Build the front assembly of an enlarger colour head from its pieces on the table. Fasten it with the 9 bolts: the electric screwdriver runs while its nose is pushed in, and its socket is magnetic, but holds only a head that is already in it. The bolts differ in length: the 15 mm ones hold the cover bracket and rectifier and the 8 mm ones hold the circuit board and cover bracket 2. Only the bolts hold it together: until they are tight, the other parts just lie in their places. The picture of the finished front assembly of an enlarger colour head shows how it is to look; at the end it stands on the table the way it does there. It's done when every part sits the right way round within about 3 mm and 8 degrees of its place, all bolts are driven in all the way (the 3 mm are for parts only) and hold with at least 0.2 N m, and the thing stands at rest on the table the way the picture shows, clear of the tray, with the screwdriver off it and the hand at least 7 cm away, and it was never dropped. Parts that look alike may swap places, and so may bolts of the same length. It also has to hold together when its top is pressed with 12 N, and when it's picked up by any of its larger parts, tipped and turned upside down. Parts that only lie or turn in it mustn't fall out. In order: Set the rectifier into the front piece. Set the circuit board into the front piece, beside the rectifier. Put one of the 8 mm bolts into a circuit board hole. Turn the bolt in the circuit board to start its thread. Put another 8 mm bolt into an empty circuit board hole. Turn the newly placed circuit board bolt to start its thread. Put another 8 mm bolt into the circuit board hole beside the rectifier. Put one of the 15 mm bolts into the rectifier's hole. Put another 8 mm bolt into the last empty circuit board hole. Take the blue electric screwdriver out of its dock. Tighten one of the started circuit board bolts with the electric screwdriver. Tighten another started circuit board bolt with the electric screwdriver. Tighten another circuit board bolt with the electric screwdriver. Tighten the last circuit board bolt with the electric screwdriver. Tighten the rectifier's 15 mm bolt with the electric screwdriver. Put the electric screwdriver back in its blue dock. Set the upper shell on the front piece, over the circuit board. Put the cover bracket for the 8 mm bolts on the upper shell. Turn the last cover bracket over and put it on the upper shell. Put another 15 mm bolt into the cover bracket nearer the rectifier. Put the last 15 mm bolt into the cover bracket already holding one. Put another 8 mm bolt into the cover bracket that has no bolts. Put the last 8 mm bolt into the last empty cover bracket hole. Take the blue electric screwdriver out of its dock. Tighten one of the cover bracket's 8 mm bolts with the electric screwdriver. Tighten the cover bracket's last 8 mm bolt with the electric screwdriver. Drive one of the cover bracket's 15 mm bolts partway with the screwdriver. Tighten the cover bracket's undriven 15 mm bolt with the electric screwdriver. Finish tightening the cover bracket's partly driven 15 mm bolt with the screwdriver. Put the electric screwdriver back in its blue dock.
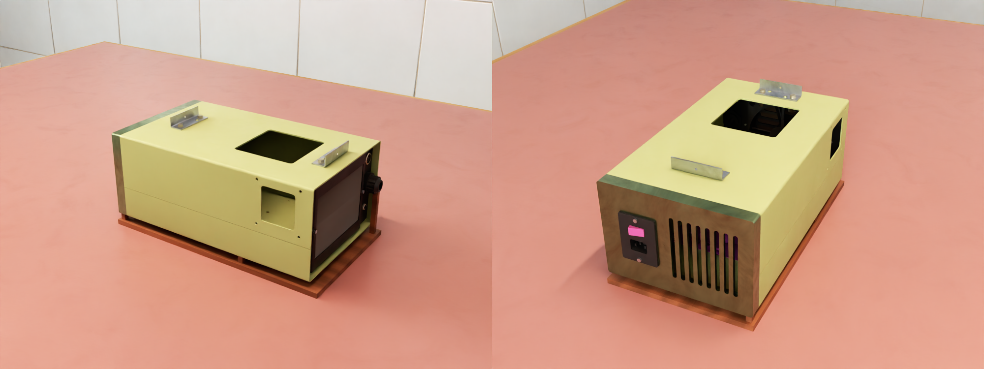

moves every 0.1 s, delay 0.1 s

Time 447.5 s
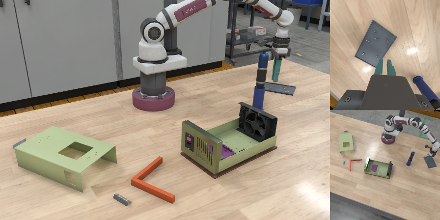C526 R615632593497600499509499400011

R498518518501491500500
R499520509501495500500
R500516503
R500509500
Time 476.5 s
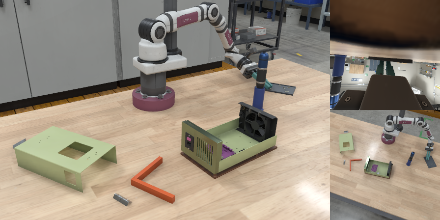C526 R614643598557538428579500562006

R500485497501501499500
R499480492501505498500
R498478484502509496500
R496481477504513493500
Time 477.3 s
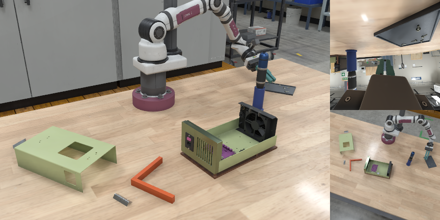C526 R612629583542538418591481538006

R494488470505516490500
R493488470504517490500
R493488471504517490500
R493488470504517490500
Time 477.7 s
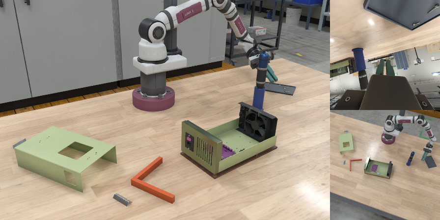C526 R609624570528539412593465515006

R494488470505516490500
R495488471505516490500
R495489471504516490500
R495490471504516490500
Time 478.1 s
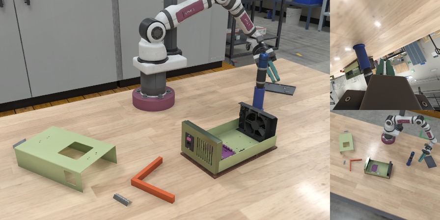C526 R607619558514542410587452491006

R496490472504516490500
R496490472504516490500
R496490473504516490500
R497490473504516489500
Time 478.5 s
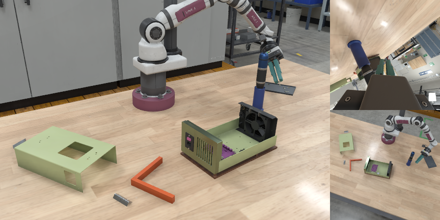C526 R605615546500547412575442469006

R498490473504516489500
R498492473504515489500
R497492473504515489500
R496492474504515488500
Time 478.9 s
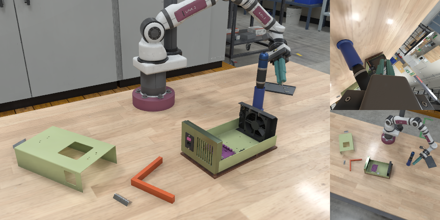C526 R604612535488553416556434450006

R495492474503515488500
R493494474503515489500
R492494475503516489500
R490495475503516489500
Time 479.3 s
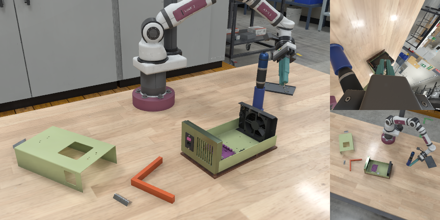C526 R602609524480560423532429437006

R488495476503516489500
R487497476503515489500
R486498477502515489500
R485498478502516489500
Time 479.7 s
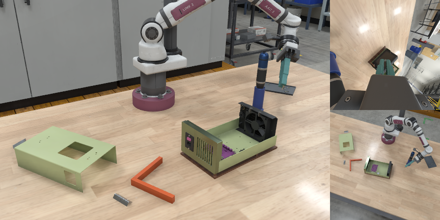C526 R597607514474567430506429430006

R485498478502516489500
R485498478502516488500
R484499478501515488500
R484500478501515488500
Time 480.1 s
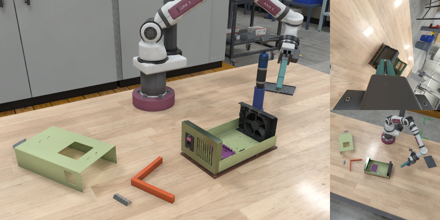C526 R590607505471573439478432430006

R484500478502516489500
R484501478502516489500
R484501478501516489500
R484501478501515489500
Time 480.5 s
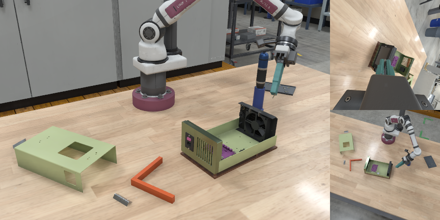C526 R583607496471580447452440436006

R483500479501516489500
R484500479502516489500
R484500480502516489500
R485500480502516489500
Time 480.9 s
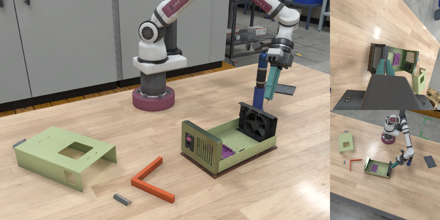C526 R577607487473585456430451448006

R485500480502516489500
R485502480502516490500
R485505481501516490500
R487508482501516489500
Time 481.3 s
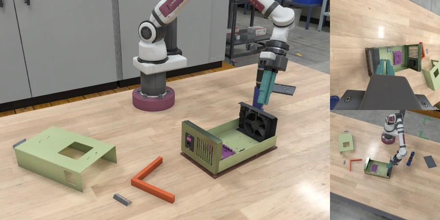C526 R570608479477590464413464465006

R488510483501516489500
R488513484501516489500
R488516485501516489500
R489517486501516489500
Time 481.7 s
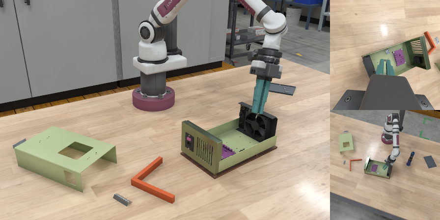C526 R565614473484594471403479486006

R489517487501516490500
R488517488502516489500
R487518489502514490500
R489519490501512492500
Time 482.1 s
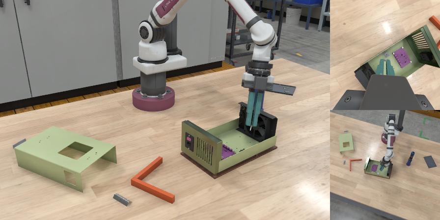C526 R560621468492597476401494508006

R491522492500508494500
R494524496500505496500
R497523499
R499520500
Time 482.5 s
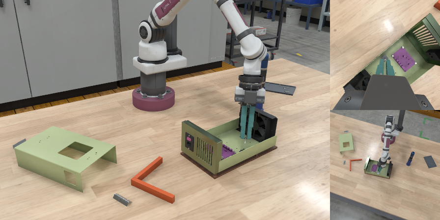C526 R557631466496597477401499517006

R500514500
R500507500
hold
R500500500
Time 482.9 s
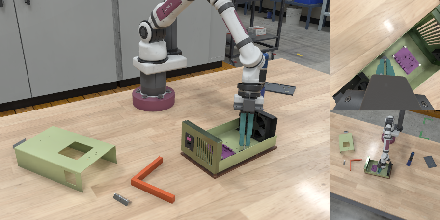C526 R557634466496597477401499516006

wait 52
R500501500500500499500
R500502500
R501503500500499499500
R501502500499499499500
R500501500
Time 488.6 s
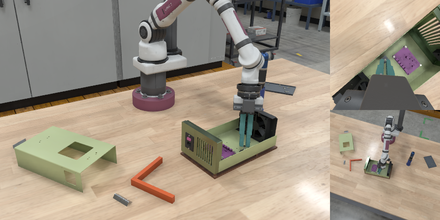C526 R558635466497597477401501516006

hold
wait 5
R500501500
R500502500
R500502500
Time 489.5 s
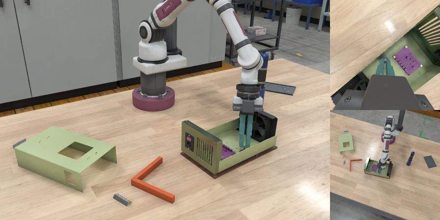C526 R558636466498597476401501515006

R500502500
R500502500
R500503500
R500503500
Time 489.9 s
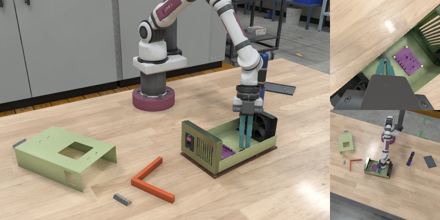C526 R558636466498597476401501516006

R500503500
R500502500
R500502500
hold
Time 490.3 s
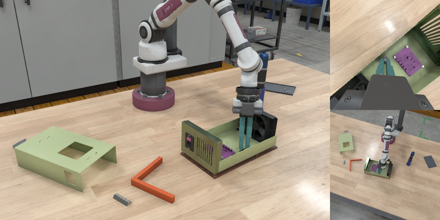C526 R558637466498597476401501516006

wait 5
R500500500500500500514
R500500500500500500505
hold
hold
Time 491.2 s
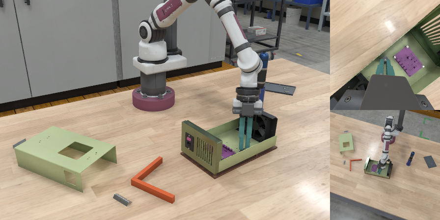C526 R558638466498597476401501515012

hold
hold
hold
hold
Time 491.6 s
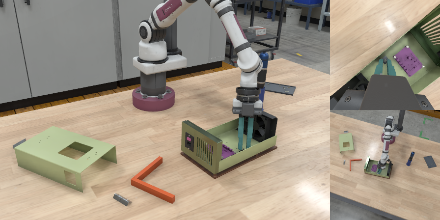C526 R558638466498597476401501515011

hold
hold
hold
hold
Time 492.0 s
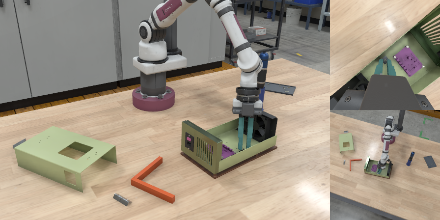C526 R558638466498597476401501515011

hold
hold
hold
hold
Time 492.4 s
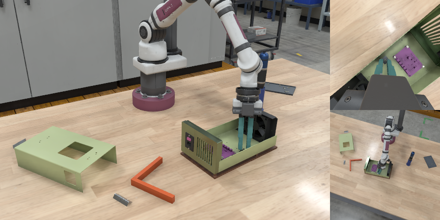C526 R558638466498597476401501515011

hold
hold
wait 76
R500499500
R500494500
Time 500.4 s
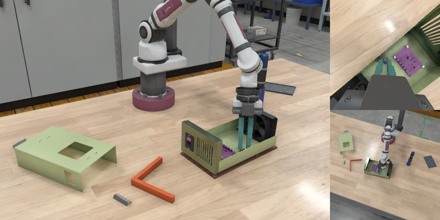C526 R558638466498597476401501515011

R500487500
R502478500
R506471499500499500500
R520471497499496499500
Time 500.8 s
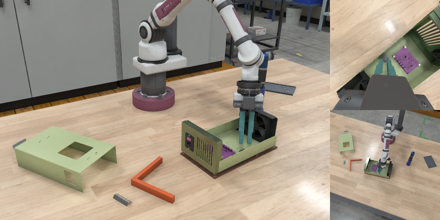C526 R559629465498597476401502515011

R534474495498494499500
R545480494497492499500
R550484494497491498500
R553487501497490498500
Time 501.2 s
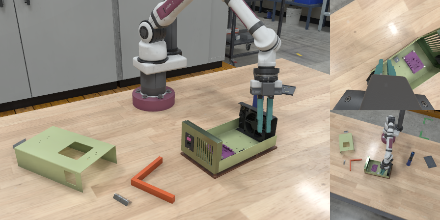C526 R575620463502596473400503505011

R554490511498489498500
R551495523499489499500
R544501533499489499500
R537504541500489500500
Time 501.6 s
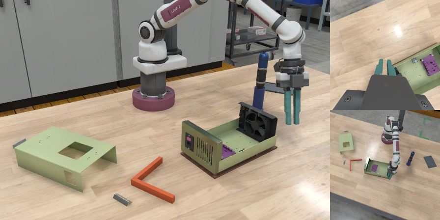C526 R595618471507596471401504490011

R531505546502490501500
R526504550503490502500
R522503552504490503500
R519504554504490504500
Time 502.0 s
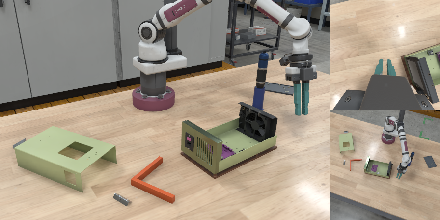C526 R606619491507597475403501476011

R517506556505490504500
R515507556505490504500
R515507554505490504500
R514507553504490504500
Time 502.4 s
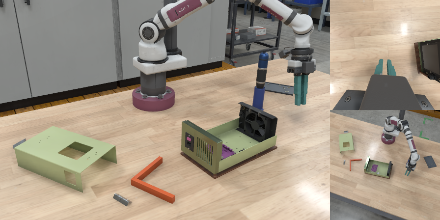C526 R613622513505598481407497463011

R513506554504489503500
R510505555504489503500
R507505556504489503500
R504505556504489502500
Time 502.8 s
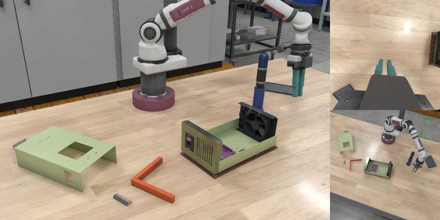C526 R617624536502599486414495449011

R502505556504488502500
R500506557504488503500
R499508558504488503500
R499508556504489502500
